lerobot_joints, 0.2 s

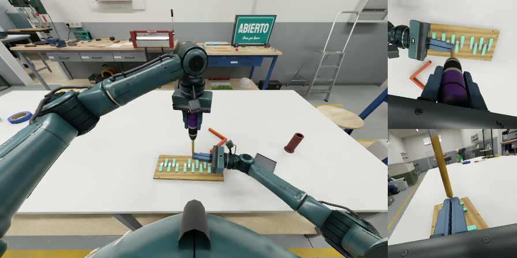R joints 26 30 -49 81 139 -46 76, 462 -4 94, 16 99 1, 99 -16 0, 2. L joints 86 12 -72 87 84 -107 64, 462 5 267, 2 0 -100, 16 99 0, 32. Torso joints 389. Base. Head 0 42. Camera 113 0 564, 74 0 -67, 0 -100 0
{"right_j1.pos": 25.7, "right_j2.pos": 29.6, "right_j3.pos": -49.1, "right_j4.pos": 81.0, "right_j5.pos": 139.2, "right_j6.pos": -45.6, "right_j7.pos": 75.5, "right_grip.pos": 1, "left_j1.pos": 85.9, "left_j2.pos": 12.1, "left_j3.pos": -71.8, "left_j4.pos": 86.8, "left_j5.pos": 84.3, "left_j6.pos": -106.8, "left_j7.pos": 63.5, "left_grip.pos": 29, "t1.pos": 389.0, "forward.pos": 0.0, "left.pos": 0.0, "turn_left.pos": 0.0, "pan.pos": 0.1, "tilt.pos": 42.0}

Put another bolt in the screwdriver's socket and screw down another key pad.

{"right_j1.pos": 27.3, "right_j2.pos": 31.1, "right_j3.pos": -51.2, "right_j4.pos": 83.1, "right_j5.pos": 137.4, "right_j6.pos": -43.0, "right_j7.pos": 79.1, "right_grip.pos": 0, "left_j1.pos": 85.9, "left_j2.pos": 12.2, "left_j3.pos": -71.7, "left_j4.pos": 87.0, "left_j5.pos": 84.3, "left_j6.pos": -106.6, "left_j7.pos": 63.6, "left_grip.pos": 0, "t1.pos": 389.2, "forward.pos": 0.0, "left.pos": -0.1, "turn_left.pos": 0.0, "pan.pos": 0.2, "tilt.pos": 42.0}
